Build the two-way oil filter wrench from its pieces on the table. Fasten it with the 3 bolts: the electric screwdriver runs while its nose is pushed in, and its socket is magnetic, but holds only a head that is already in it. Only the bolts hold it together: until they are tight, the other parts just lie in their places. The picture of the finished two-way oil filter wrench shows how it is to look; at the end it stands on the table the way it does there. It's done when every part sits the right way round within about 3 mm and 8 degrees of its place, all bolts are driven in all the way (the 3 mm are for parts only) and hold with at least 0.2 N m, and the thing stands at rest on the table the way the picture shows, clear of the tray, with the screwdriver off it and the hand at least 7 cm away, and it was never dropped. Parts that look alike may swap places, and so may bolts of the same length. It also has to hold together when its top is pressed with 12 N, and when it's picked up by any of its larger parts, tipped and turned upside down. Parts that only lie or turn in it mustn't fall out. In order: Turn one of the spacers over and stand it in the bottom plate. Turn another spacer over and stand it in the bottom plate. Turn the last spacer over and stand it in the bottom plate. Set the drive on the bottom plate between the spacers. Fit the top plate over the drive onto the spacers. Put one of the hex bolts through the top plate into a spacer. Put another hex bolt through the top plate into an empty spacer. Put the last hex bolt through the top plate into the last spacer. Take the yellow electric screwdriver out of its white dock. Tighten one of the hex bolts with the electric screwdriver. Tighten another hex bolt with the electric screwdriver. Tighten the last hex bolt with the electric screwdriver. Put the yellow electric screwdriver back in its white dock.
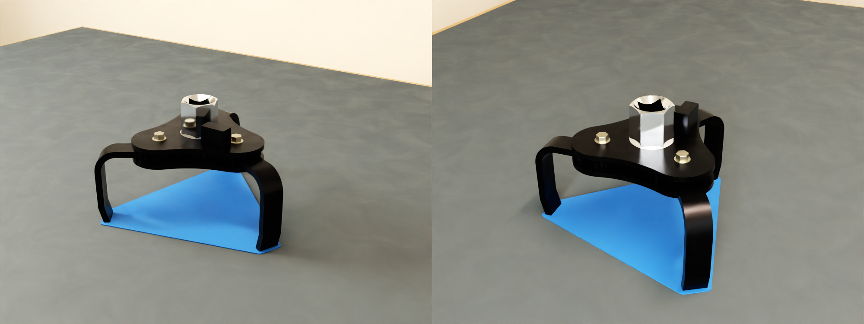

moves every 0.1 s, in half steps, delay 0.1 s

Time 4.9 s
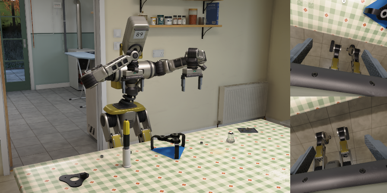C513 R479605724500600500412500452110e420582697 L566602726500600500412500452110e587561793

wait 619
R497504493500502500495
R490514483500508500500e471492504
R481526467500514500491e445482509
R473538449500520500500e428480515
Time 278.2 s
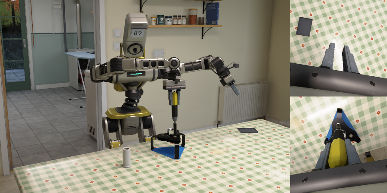C513 R535610666504599491406500465030e461559677 L631604711558581497494501400019e604569784

R500506500
R501502497
R502504495
R502504495
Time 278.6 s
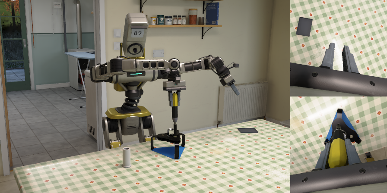C513 R535611666504600491406500465030e461560677 L631604711558581497494501400019e604569784

R502506495
R502508495
R501508493500500500500
R503508488505500502500
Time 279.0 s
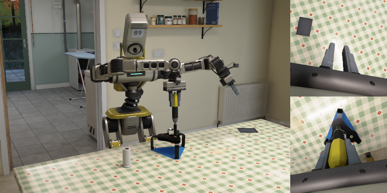C513 R535611665503600492406500465030e462561677 L631604711558581497494501400019e604569784

R506508484508500503500
R508508483511500504500
R505508487509500505500
R503506492
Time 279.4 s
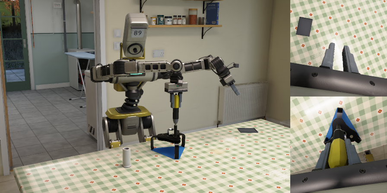C513 R536612662500600500406500465030e466563679 L631604711558581497494501400019e604569784

R501508497500500500500
R499508498
R499508498
hold
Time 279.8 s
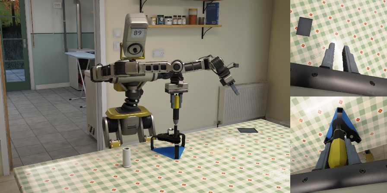C513 R536612662501600500406501465030e466564679 L631604711558581497494501400019e604569784

R500508500
hold
R502508499
hold
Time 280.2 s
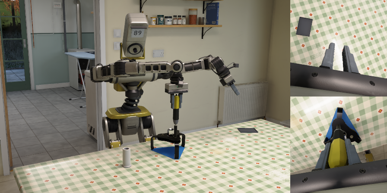C513 R536613662500600500406500465030e466564679 L631604711558581497494501400019e604569784

R500510500
hold
hold
R501508497
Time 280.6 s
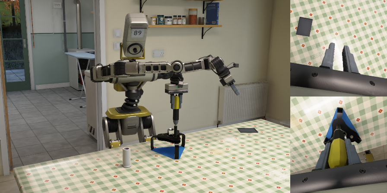C513 R536613662500600500406500465030e466564679 L631604711558581497494501400019e604569784

R501510497
hold
R500510500
hold
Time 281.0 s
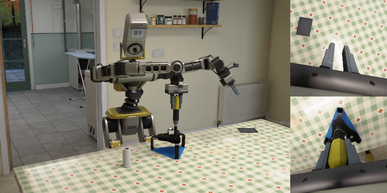C513 R536613662500600500406500465030e466564679 L631604711558581497494501400019e604569784

hold
hold
R499510498
hold
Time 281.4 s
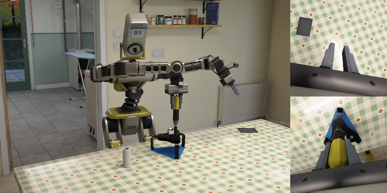C513 R536614662500600500406500465030e466564678 L631604711558581497494501400019e604569784

R502510499
hold
hold
R499510498
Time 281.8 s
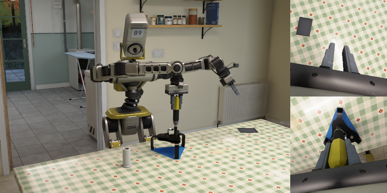C513 R536614662500600500406500465030e466564679 L631604711558581497494501400019e604569784

hold
hold
hold
hold
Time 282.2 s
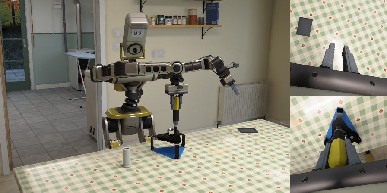C513 R536614662500600500406500465030e466564678 L631604711558581497494501400019e604569784

hold
hold
hold
hold
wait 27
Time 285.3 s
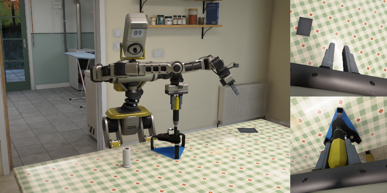C513 R536614662500600500406500465030e466564678 L631604711558581497494501400019e604569784

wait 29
R500504500
R500488500
R499470498500504500500
R493446494500516500500
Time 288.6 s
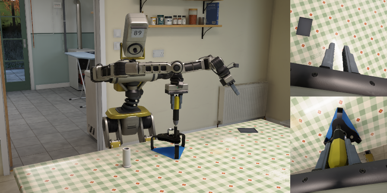C513 R536613662500600500406500465030e466563679 L631604711558581497494501400019e604569784

R476436486498526501500
R442462469500534500500
R415490452500540500500
R406502446500542500500
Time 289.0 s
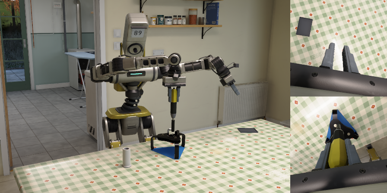C513 R528603657500600500401500487030e456558674 L631604711558581497494501400019e604569784

R406504448500540500500
R407504449500540500500
R407502449500540500500
R407502449500540500500e425496490
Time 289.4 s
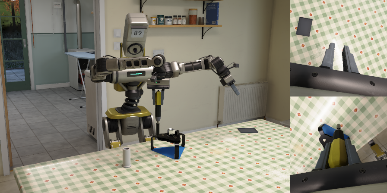C513 R507604645500600500402501518030e437559669 L631604711558581497494501400019e604569784

R407502449500540500500
R407502449500540500500
R407502449501540502500
R415502452501538502500
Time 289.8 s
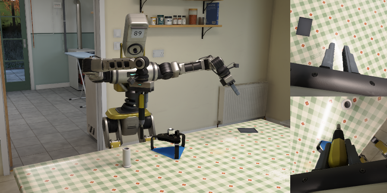C513 R486605634500600500412501547030e421559668 L631604711558581497494501400019e604569784

R432504460500532500500
R456514476500520500500
R480518489500508500500
R495510498
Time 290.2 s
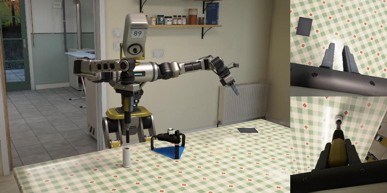C513 R473608627500600500423500564030e414561668 L631604711558581497494501400019e604569784

R500500500
hold
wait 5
R500504500
R500516500
